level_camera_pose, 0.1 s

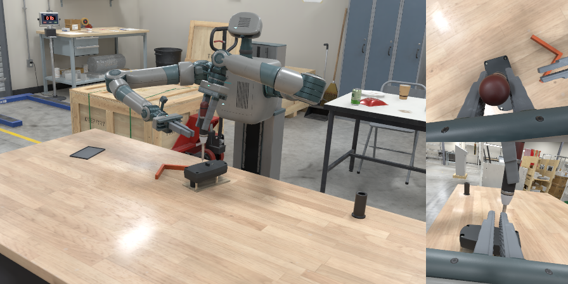R -77 544 1761, 70 12 -71, -71 1 -70, 9. L -25 481 1668, -27 95 -18, -56 0 83, 33. Camera 730, 1 31 95, 100 -3 0
R481636690570512429429501430009 L494620667473595482444500583033

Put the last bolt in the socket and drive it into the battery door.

R481636690570512429429501430010 L494620667473595482444500583015
